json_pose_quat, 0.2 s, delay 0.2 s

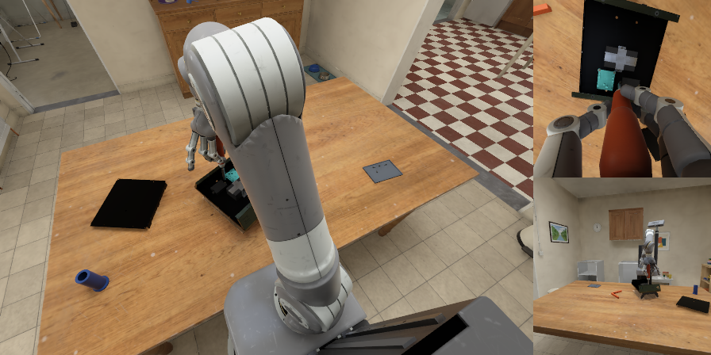R 562 52 231, -8 4 -100, -52 85 8, 18, tips 0 -24 174, 30 6 177, 0 18 177, -30 94 176. Base. Camera 8 125 776, 56 -26 -79, -42 -91 0
{"arm": {"position": [0.562, 0.052, 0.231], "rotation": [0.031, 0.270, -0.962, -0.031], "gripper": 0.018, "thumb": [0.000, -0.024, 0.174], "index": [0.030, 0.006, 0.177], "middle": [0.000, 0.018, 0.177], "ring": [-0.030, 0.094, 0.176]}, "base": [0.000, 0.000, 0.000]}

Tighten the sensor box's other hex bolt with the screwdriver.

{"arm": {"position": [0.562, 0.053, 0.219], "gripper": 0.003, "thumb": [0.000, -0.002, 0.165], "index": [0.030, -0.004, 0.173], "middle": [0.000, -0.010, 0.163]}}
